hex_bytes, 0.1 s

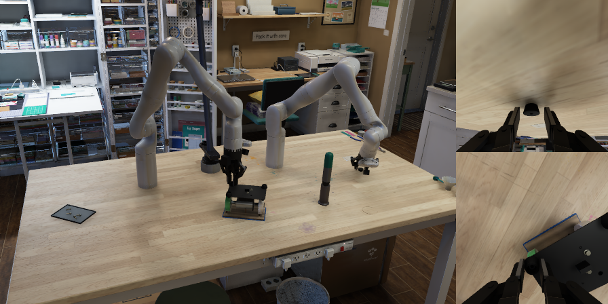R 27 764 1506, 0 100 -1, 77 0 -64, 23. L 684 862 1853, 9 79 61, -99 0 15, 38. Camera 891, 0 39 92, 100 -1 0

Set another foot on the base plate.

8008008007FF8017E28D48027F47FF800800800FEA
